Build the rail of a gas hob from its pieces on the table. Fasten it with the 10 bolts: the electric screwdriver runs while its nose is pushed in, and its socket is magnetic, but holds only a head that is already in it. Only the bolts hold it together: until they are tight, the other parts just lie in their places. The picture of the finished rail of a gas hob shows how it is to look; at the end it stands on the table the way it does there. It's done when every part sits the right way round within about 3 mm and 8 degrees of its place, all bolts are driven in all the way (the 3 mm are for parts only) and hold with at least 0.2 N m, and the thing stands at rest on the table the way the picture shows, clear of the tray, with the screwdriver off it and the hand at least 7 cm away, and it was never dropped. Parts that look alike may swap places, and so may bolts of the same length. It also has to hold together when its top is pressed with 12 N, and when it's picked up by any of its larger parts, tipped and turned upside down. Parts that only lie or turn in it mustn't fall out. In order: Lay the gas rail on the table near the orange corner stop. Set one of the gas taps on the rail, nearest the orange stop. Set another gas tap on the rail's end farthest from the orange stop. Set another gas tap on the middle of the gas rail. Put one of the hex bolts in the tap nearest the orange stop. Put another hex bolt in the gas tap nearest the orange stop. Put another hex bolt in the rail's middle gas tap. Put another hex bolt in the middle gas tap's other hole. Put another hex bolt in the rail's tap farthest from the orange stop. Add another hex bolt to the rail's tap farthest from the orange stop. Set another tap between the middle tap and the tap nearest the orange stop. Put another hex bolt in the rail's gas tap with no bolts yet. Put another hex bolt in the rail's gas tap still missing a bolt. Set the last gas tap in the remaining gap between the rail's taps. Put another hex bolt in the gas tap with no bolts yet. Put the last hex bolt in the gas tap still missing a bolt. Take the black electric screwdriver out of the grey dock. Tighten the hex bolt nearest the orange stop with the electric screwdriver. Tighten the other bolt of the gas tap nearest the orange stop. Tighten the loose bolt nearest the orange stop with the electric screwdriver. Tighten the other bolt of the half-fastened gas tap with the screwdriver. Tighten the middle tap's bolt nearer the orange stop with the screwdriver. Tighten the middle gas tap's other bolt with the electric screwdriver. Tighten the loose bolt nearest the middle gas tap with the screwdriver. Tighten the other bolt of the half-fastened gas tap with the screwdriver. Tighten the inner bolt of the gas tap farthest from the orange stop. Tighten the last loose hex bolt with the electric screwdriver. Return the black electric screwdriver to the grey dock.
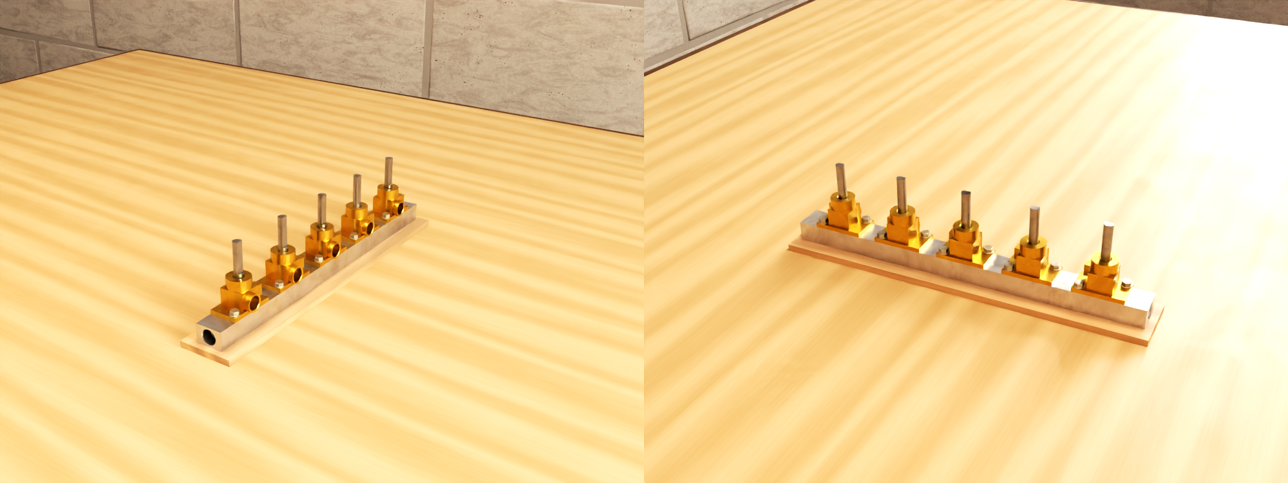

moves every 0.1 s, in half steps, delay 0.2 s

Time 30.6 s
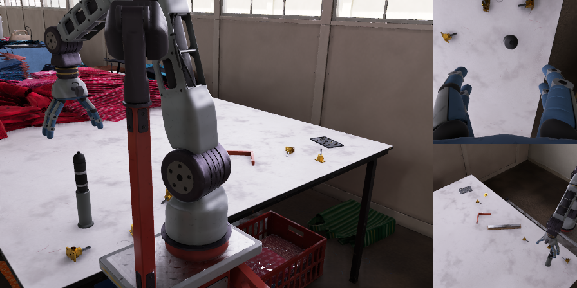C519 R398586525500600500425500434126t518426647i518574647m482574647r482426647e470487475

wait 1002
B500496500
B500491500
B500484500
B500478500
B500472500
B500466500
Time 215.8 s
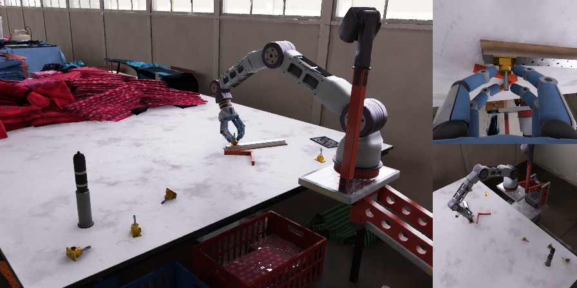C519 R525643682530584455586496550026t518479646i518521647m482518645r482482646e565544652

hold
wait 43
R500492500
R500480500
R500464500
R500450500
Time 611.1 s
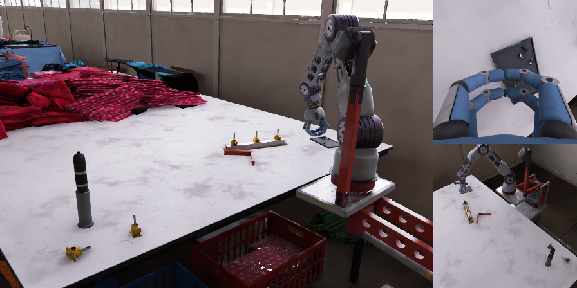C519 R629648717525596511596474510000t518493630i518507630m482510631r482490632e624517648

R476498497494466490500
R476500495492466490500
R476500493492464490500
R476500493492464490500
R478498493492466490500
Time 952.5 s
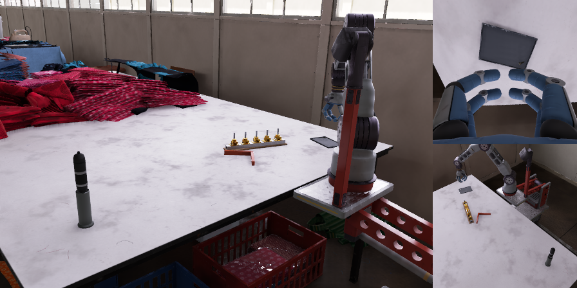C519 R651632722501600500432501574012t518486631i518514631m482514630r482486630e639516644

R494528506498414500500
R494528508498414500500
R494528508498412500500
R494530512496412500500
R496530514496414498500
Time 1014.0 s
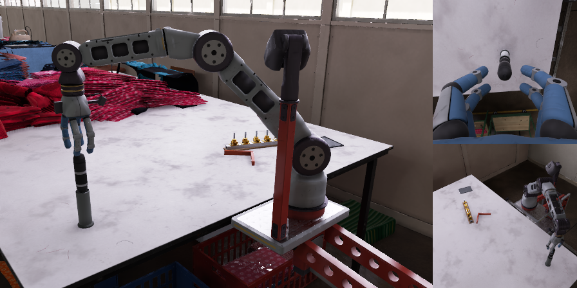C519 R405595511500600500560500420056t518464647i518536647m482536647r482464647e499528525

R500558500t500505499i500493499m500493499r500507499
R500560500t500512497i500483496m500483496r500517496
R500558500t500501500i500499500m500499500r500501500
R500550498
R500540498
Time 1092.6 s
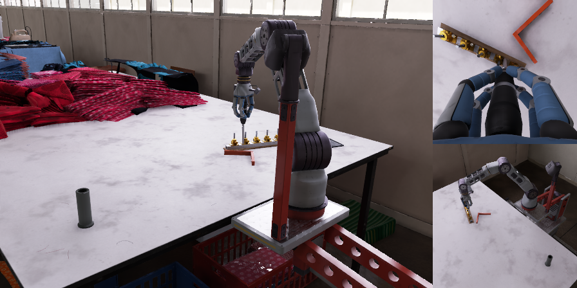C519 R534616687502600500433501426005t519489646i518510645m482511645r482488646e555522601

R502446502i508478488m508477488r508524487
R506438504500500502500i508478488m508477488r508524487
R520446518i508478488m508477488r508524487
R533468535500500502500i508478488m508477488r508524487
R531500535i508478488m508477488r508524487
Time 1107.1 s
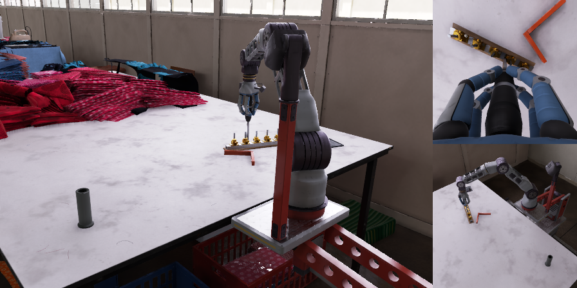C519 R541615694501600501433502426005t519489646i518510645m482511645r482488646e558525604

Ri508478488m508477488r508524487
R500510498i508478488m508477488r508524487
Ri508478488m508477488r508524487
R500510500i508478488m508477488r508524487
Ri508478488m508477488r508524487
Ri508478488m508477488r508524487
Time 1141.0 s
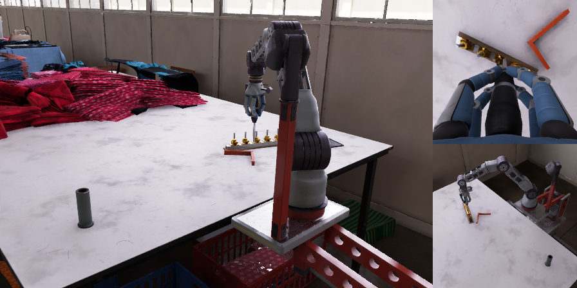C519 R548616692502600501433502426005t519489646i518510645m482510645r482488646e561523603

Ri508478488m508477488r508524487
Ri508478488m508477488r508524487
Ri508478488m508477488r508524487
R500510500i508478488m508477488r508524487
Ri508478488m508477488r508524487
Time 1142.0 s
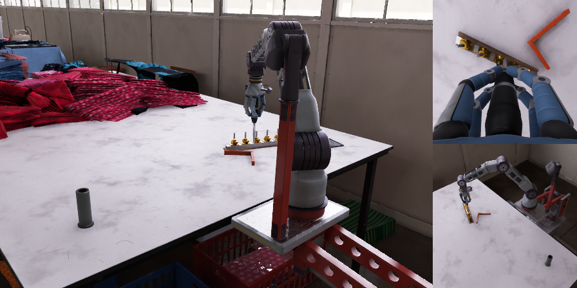C519 R548617692502600501433502426005t519489646i518510645m482510645r482488646e561523603

Ri508478488m508477488r508524487
Ri508478488m508477488r508524487
R500508500i508478488m508477488r508524487
Ri508478488m508477488r508524487
Ri508478488m508477488r508524487
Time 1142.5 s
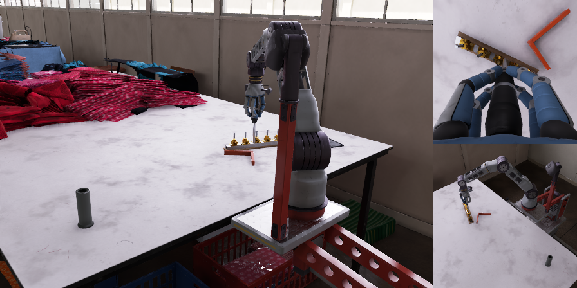C519 R548617692502600501433502426005t519489646i518510645m482510645r482488646e561523603

R500508500i508478488m508477488r508524487
Ri508478488m508477488r508524487
Ri508478488m508477487r508524487
Ri508478488m508477487r508524487
R500510500i508478488m508477487r508524487
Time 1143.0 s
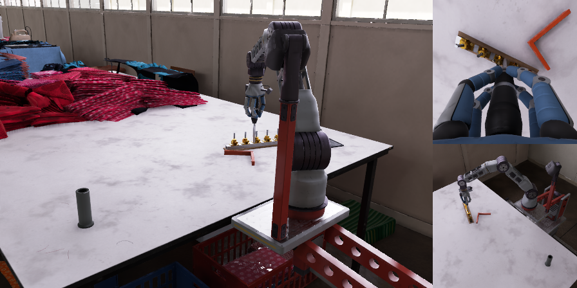C519 R548617692502600501434502425005t519489646i518510645m482511645r482488646e561523603

Ri508478488m508477488r508524487
Ri508478488m508477488r508524487
Ri508478488m508477488r508524487
Ri508478488m508477488r508524487
Ri508478488m508477488r508524487
Ri508478488m508477488r508524487
Ri508478488m508477488r508524487
R500506500i508478488m508477488r508524487
R500502500i508478488m508477488r508524487
R500496500i508478488m508477488r508524487
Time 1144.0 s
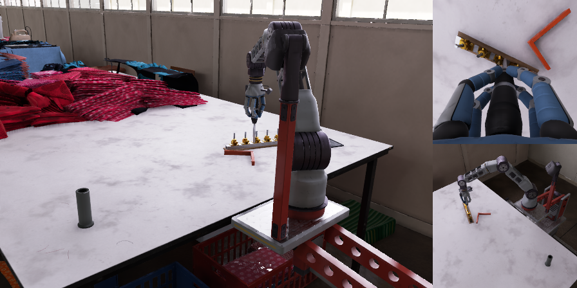C519 R548617692502600501433502426005t519489646i518510645m482510645r482488646e561523603

R500492500i508478488m508477488r508524487
R500484498i508478488m508477488r508524487
R500468498i508478488m508477488r508524487
R500452500i508478488m508477488r508524487
R502442504i508478488m508477488r508524487
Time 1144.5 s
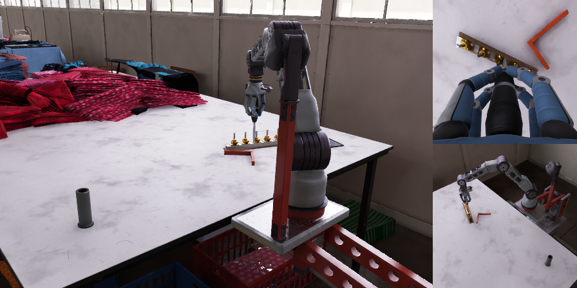C519 R548615692502600501433502426005t519489646i518510645m482510645r482488646e561523603

R508436510i508478488m508477488r508524487
R525454527i508478488m508477488r508524487
R535482537500500502500i508478488m508477488r508524487
R529512531i508478488m508477488r508524487
R516526518i508478488m508477488r508524487
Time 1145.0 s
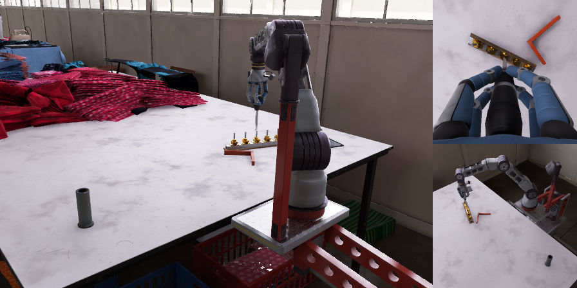C519 R551602696502600501433502426005t519489646i518510645m482510645r482488646e562522602

R504528508i508478488m508477488r508524487
R502518500i508478488m508477488r508524487
R500510500i508478488m508477488r508524487
R500506500i508478488m508477488r508524487
R500504498i508478488m508477488r508524487
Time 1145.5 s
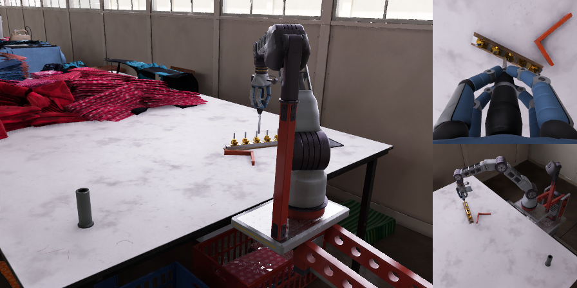C519 R554607699501600501433501426005t519489646i518510645m482510645r482488646e564526606

Ri508478488m508477488r508524487
Ri508478488m508477488r508524487
Ri508478488m508477488r508524487
Ri508478488m508477488r508524487
Ri508478488m508477488r508524487
Ri508478488m508477488r508524487
Ri508478488m508477488r508524487
Ri508478488m508477488r508524487
Ri508478488m508477488r508524487
Ri508478488m508477488r508524487
Ri508478488m508477488r508524487
Ri508478488m508477488r508524487
Ri508478488m508477488r508524487
Ri508478488m508477488r508524487
Ri508478488m508477488r508524487
Ri508478488m508477488r508524487
Ri508478488m508477488r508524487
Ri508478488m508477488r508524487
Ri508478488m508477488r508524487
Ri508478488m508477488r508524487
Ri508478488m508477488r508524487
Ri508478488m508477488r508524487
Ri508478488m508477488r508524487
Ri508478488m508477488r508524487
Ri508478488m508477488r508524487
Ri508478488m508477488r508524487
Ri508478488m508477488r508524487
Ri508478488m508477488r508524487
Ri508478488m508477488r508524487
Ri508478488m508477488r508524487
Ri508478488m508477488r508524487
Ri508478488m508477487r508524487
Ri508478488m508477487r508524487
Ri508478488m508477488r508524487
Ri508478488m508477488r508524487
Ri508478488m508477488r508524487
Ri508478488m508477488r508524487
Ri508478488m508477488r508524487
Ri508478488m508477487r508524487
Ri508478488m508477487r508524487
Ri508478488m508477488r508524487
Ri508478488m508477488r508524487
Ri508478488m508477488r508524487
Ri508478488m508477488r508524487
Ri508478488m508477487r508524487
Ri508478488m508477487r508524487
Ri508478488m508477488r508524487
Ri508478488m508477488r508524487
Ri508478488m508477488r508524487
Ri508478488m508477488r508524487
Ri508478488m508477487r508524487
Ri508478488m508477487r508524487
Ri508478488m508477488r508524487
Ri508478488m508477488r508524487
Ri508478488m508477488r508524487
Ri508478488m508477488r508524487
Ri508478488m508477487r508524487
Ri508478488m508477487r508524487
Ri508478488m508477488r508524487
Ri508478488m508477488r508524487
Ri508478488m508477488r508524487
Ri508478488m508477488r508524487
Ri508478488m508477488r508524487
Ri508478488m508477487r508524487
Ri508478488m508477487r508524487
Ri508478488m508477488r508524487
Ri508478488m508477488r508524487
Ri508478488m508477488r508524487
Ri508478488m508477488r508524487
Ri508478488m508477487r508524487
Ri508478488m508477487r508524487
Ri508478488m508477488r508524487
Ri508478488m508477488r508524487
Ri508478488m508477488r508524487
Ri508478488m508477488r508524487
Ri508478488m508477487r508524487
Ri508478488m508477487r508524487
Ri508478488m508477488r508524487
Ri508478488m508477488r508524487
Ri508478488m508477488r508524487
Ri508478488m508477488r508524487
Ri508478488m508477488r508524487
Ri508478488m508477487r508524487
Ri508478488m508477487r508524487
Ri508478488m508477488r508524487
Ri508478488m508477488r508524487
Ri508478488m508477488r508524487
Ri508478488m508477488r508524487
Ri508478488m508477488r508524487
Ri508478488m508477487r508524487
Ri508478488m508477487r508524487
Ri508478488m508477488r508524487
Ri508478488m508477488r508524487
Ri508478488m508477488r508524487
Ri508478488m508477488r508524487
Ri508478488m508477487r508524487
Ri508478488m508477487r508524487
Ri508478488m508477488r508524487
Ri508478488m508477488r508524487
Ri508478488m508477488r508524487
Ri508478488m508477488r508524487
R500502500i508478488m508477488r508524487
R500506498i508478488m508477487r508524487
R500508498i508478488m508477487r508524487
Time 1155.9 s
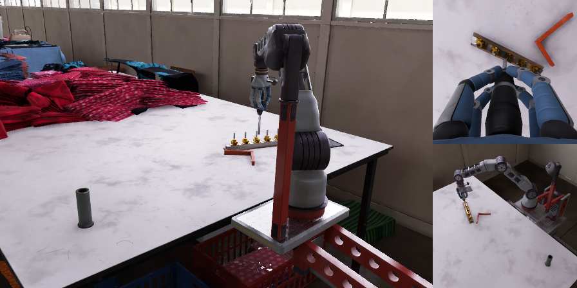C519 R554608699501600501433501426005t519489646i518510645m482510645r482488646e564526606

R500508498502500500500i508478488m508477488r508524487
R500510498i508478488m508477488r508524487
R500508498i508478488m508477488r508524487
R500506500i508478488m508477488r508524487
R500506500i508478488m508477488r508524487
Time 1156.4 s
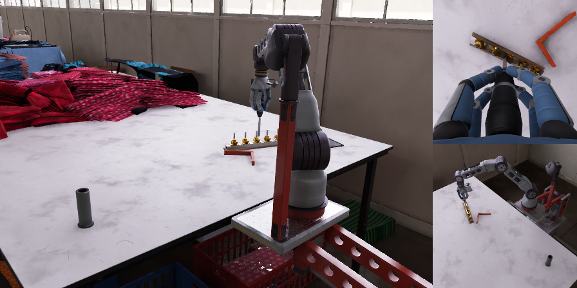C519 R554611699501600502433502426005t519489646i518510645m482510645r482488646e564526606

R500508498i508478488m508477487r508524487
R500508498i508478488m508477487r508524487
Ri508478488m508477488r508524487
R500500500i508478488m508477488r508524487
Ri508478488m508477488r508524487
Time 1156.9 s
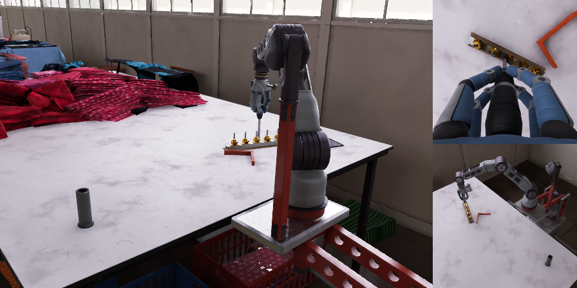C519 R554613699501600502433502426005t519489646i518510645m482510645r482488646e564526607

Ri508478488m508477488r508524487
Ri508478488m508477487r508524487
Ri508478488m508477487r508524487
Ri508478488m508477488r508524487
Ri508478488m508477488r508524487
Ri508478488m508477488r508524487
R500498502i508478488m508477488r508524487
R500498504i508478488m508477487r508524487
R500498502498500500500i508478488m508477487r508524487
Ri508478488m508477488r508524487
R500498500i508478488m508477488r508524487
Ri508478488m508477488r508524487
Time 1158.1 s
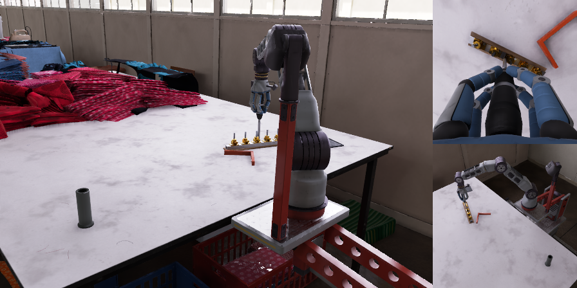C519 R554614699501600501433501426005t519489646i518510645m482510645r482488646e564526607

Ri508478488m508477488r508524487
Ri508478488m508477487r508524487
Ri508478488m508477487r508524487
Ri508478488m508477488r508524487
Ri508478488m508477488r508524487
R500500500i508478488m508477488r508524487
R500504500i508478488m508477488r508524487
R500506500i508478488m508477487r508524487
R500504500i508478488m508477487r508524487
R500504500i508478488m508477488r508524487
R500502500i508478488m508477488r508524487
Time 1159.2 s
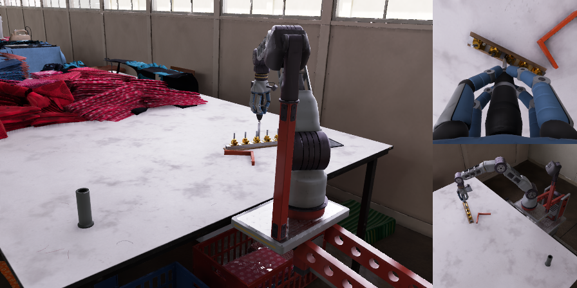C519 R554615699501600501433501426005t519489646i518510645m482510645r482488646e564527608

R500504500i508478488m508477488r508524487
R500506500i508478488m508477488r508524488
R498510500i508478488m508477488r508524488
R498510498i508478488m508477488r508524487
R500510498i508478488m508477488r508524487
R500510500i508478488m508477488r508524487
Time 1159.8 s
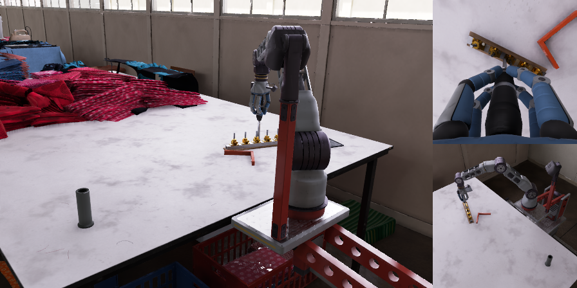C519 R554616699501600501433501426005t519489646i518510645m482510645r482488646e564527608

R500512500i508478488m508477488r508524487
Ri508478488m508477488r508524487
Ri508478488m508477488r508524487
Ri508478488m508477488r508524487
R500510500i508478488m508477488r508524487
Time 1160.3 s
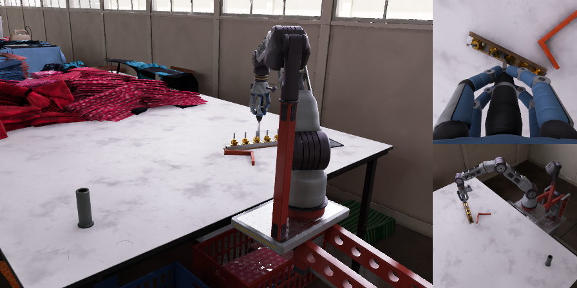C519 R554616699501600501433501426005t519489646i518510645m482510645r482488646e564527608

Ri508478488m508477488r508524487
Ri508478488m508477488r508524487
Ri508478488m508477488r508524487
Ri508478488m508477488r508524487
R500510500i508478488m508477488r508524487
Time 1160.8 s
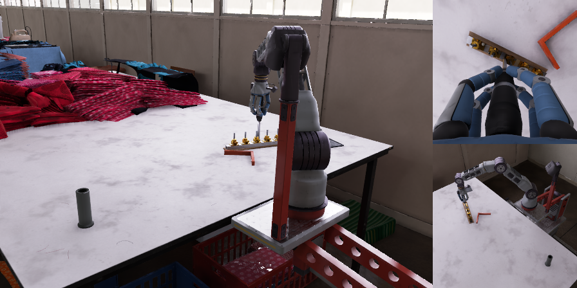C519 R554616699501600501433501426005t519489646i518510645m482510645r482488646e564527608

Ri508478488m508477488r508524487
Ri508478488m508477488r508524487
Ri508478488m508477488r508524487
Ri508478488m508477488r508524487
R500510500i508478488m508477488r508524487
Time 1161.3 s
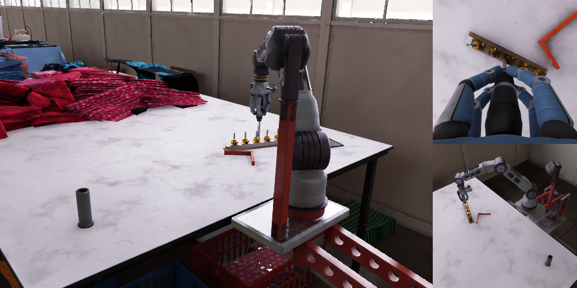C519 R554617699501600501433501426005t519489646i518510645m482510645r482488646e564527608

Ri508478488m508477488r508524487
Ri508478488m508477488r508524487
Ri508478488m508477488r508524487
R500510500i508478488m508477488r508524487
Ri508478488m508477488r508524487
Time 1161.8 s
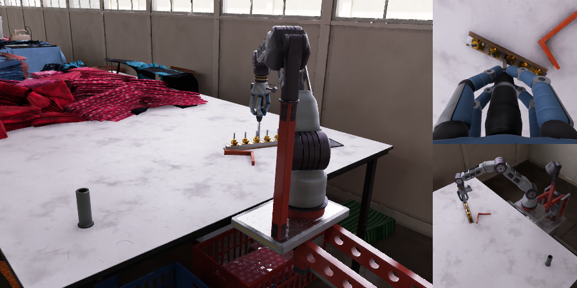C519 R554617699501600501433501426005t519489646i518510645m482510645r482488646e564527608

Ri508478488m508477488r508524487
R500510498i508478488m508477488r508524487
Ri508478488m508477488r508524487
Ri508478488m508477488r508524487
Ri508478488m508477488r508524487
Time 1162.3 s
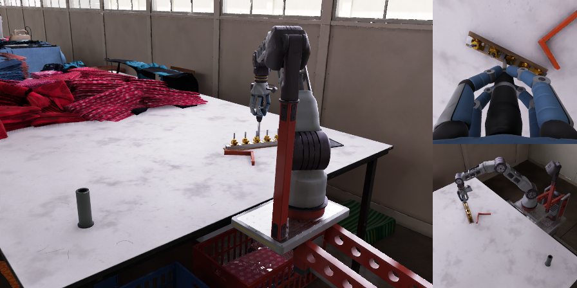C519 R554617699501600501433501426005t519489646i518510645m482510645r482488646e564527608

R498510500i508478488m508477487r508524487
Ri508478488m508477488r508524487
Ri508478488m508477488r508524487
Ri508478488m508477488r508524487
R500510500i508478488m508477488r508524487
Ri508478488m508477488r508524487
Ri508478488m508477487r508524487
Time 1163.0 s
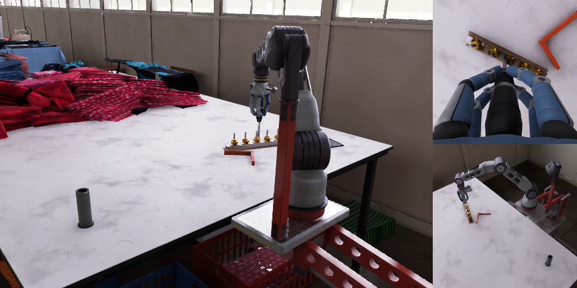C519 R554617699501600501433501426005t519489646i518510645m482510645r482488646e564528608

Ri508478488m508477487r508524487
Ri508478488m508477488r508524487
Ri508478488m508477488r508524487
Ri508478488m508477488r508524487
Ri508478488m508477488r508524487
Ri508478488m508477488r508524487
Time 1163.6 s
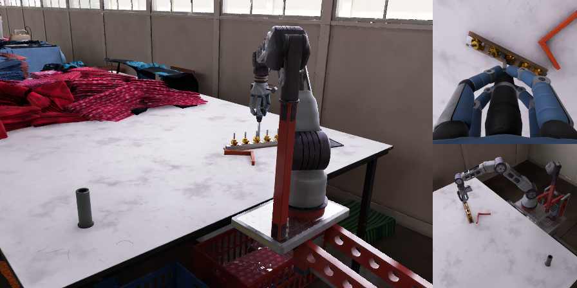C519 R554617699501600501433501426005t519489646i518510645m482510645r482488646e564528608

Ri508478488m508477488r508524487
Ri508478488m508477488r508524487
Ri508478488m508477488r508524487
Ri508478488m508477488r508524487
Ri508478488m508477488r508524487
Ri508478488m508477488r508524487
Ri508478488m508477488r508524487
Ri508478488m508477488r508524487
Ri508478488m508477488r508524487
Ri508478488m508477488r508524487
Ri508478488m508477488r508524487
Ri508478488m508477488r508524487
Ri508478488m508477488r508524487
Ri508478488m508477488r508524487
Ri508478488m508477488r508524487
Ri508478488m508477488r508524487
Ri508478488m508477488r508524487
Ri508478488m508477488r508524487
Ri508478488m508477488r508524487
Ri508478488m508477488r508524487
Ri508478488m508477488r508524487
Ri508478488m508477488r508524487
Ri508478488m508477488r508524487
Ri508478488m508477488r508524487
Ri508478488m508477488r508524487
Ri508478488m508477488r508524487
Ri508478488m508477488r508524487
Ri508478488m508477488r508524487
Ri508478488m508477488r508524487
Ri508478488m508477488r508524487
Ri508478488m508477488r508524487
Ri508478488m508477488r508524487
Ri508478488m508477488r508524487
Ri508478488m508477488r508524487
Ri508478488m508477488r508524487
Ri508478488m508477488r508524487
Ri508478488m508477488r508524487
R500506498i508478488m508477488r508524487
R500500498i508478488m508477488r508524487
R500494500i508478488m508477488r508524487
R500488500i508478488m508477488r508524487
R498474500i508478488m508477488r508524487
R500456500i508478488m508477488r508524487
R512458498i508478488m508477488r508524487
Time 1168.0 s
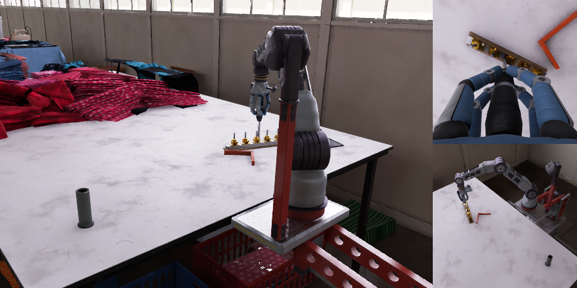C519 R554616699501600501433501426005t519489646i518510645m482510645r482488646e564527608

R528468495i508478488m508477488r508524487
R532484495i508478488m508477488r508524487
R526496495i508478488m508477488r508524487
R516502496i508478488m508477488r508524487
R510502498i508478488m508477488r508524487
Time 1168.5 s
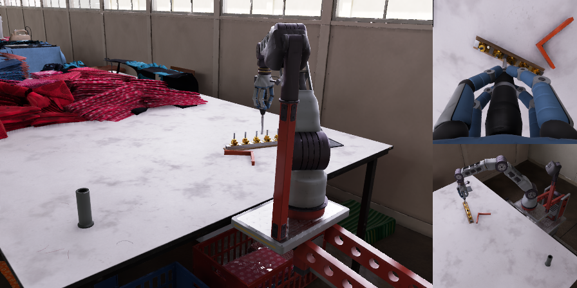C519 R559608698501600501433501426005t519489646i518510645m482510645r482488646e566525606

R506500500i508478488m508477488r508524487
R506498498i508478488m508477488r508524487
Ri508478488m508477488r508524487
Ri508478488m508477487r508524487
Ri508478488m508477487r508524487
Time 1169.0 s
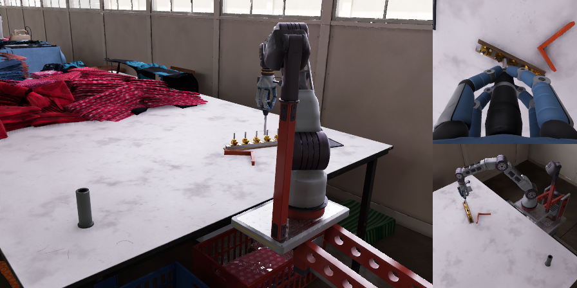C519 R561609698501600501433501426005t519489646i518510645m482510645r482488646e567524605

Ri508478488m508477488r508524487
Ri508478488m508477488r508524487
Ri508478488m508477488r508524487
Ri508478488m508477488r508524487
Ri508478488m508477488r508524487
Ri508478488m508477488r508524487
Ri508478488m508477488r508524487
Ri508478488m508477487r508524487
Ri508478488m508477487r508524487
Ri508478488m508477488r508524487
Ri508478488m508477488r508524487
Ri508478488m508477488r508524487
Ri508478488m508477488r508524487
Ri508478488m508477488r508524487
Ri508478488m508477488r508524487
Ri508478488m508477488r508524487
Ri508478488m508477487r508524487
Ri508478488m508477487r508524487
Ri508478488m508477488r508524487
Ri508478488m508477488r508524487
Ri508478488m508477488r508524487
Ri508478488m508477488r508524487
Ri508478488m508477488r508524487
Ri508478488m508477488r508524487
Ri508478488m508477488r508524487
Ri508478488m508477487r508524487
Ri508478488m508477487r508524487
Ri508478488m508477488r508524487
Ri508478488m508477488r508524487
Ri508478488m508477488r508524487
Ri508478488m508477488r508524487
Ri508478488m508477488r508524487
Ri508478488m508477488r508524487
Ri508478488m508477488r508524487
Ri508478488m508477488r508524487
Ri508478488m508477487r508524487
Ri508478488m508477487r508524487
Ri508478488m508477488r508524487
Ri508478488m508477488r508524487
Ri508478488m508477488r508524487
Ri508478488m508477488r508524487
Ri508478488m508477488r508524487
Ri508478488m508477488r508524487
Ri508478488m508477488r508524487
Ri508478488m508477487r508524487
Ri508478488m508477487r508524487
Ri508478488m508477488r508524487
Ri508478488m508477488r508524487
Ri508478488m508477488r508524487
Ri508478487m508477487r508524487
Ri508478487m508477487r508524487
Ri508478488m508477488r508524487
Ri508478488m508477488r508524487
Ri508478488m508477488r508524487
Ri508478488m508477487r508524487
Ri508478488m508477487r508524487
Ri508478488m508477487r508524487
Ri508478488m508477488r508524487
Ri508478488m508477488r508524487
Ri508478488m508477488r508524487
Ri508478488m508477487r508524487
Ri508478488m508477487r508524487
Ri508478488m508477487r508524487
Ri508478488m508477488r508524487
Ri508478488m508477488r508524487
Ri508478488m508477488r508524487
Ri508478488m508477487r508524487
Ri508478488m508477487r508524487
Ri508478488m508477487r508524487
Ri508478488m508477488r508524487
Ri508478488m508477488r508524487
Ri508478488m508477487r508524487
Ri508478488m508477487r508524487
Ri508478488m508477487r508524487
Ri508478488m508477488r508524487
Ri508478488m508477488r508524487
Ri508478488m508477487r508524487
Ri508478488m508477487r508524487
Ri508478488m508477487r508524487
Ri508478488m508477488r508524487
Ri508478488m508477488r508524487
Ri508478488m508477487r508524487
Ri508478488m508477487r508524487
Ri508478488m508477487r508524487
Ri508478488m508477488r508524487
Ri508478488m508477488r508524487
Ri508478488m508477487r508524487
Ri508478488m508477487r508524487
Ri508478488m508477487r508524487
Ri508478488m508477488r508524487
Ri508478488m508477488r508524487
Ri508478488m508477487r508524487
Ri508478488m508477487r508524487
Ri508478488m508477487r508524487
Ri508478488m508477488r508524487
Ri508478488m508477488r508524487
Ri508478488m508477487r508524487
Ri508478488m508477487r508524487
Ri508478488m508477487r508524487
Ri508478488m508477488r508524487
R502502498i508478488m508477488r508524487
R504504494i508478488m508477487r508524487
R506506492i508478488m508477487r508524487
R506506490i508478488m508477487r508524487
R506506492i508478488m508477487r508524487
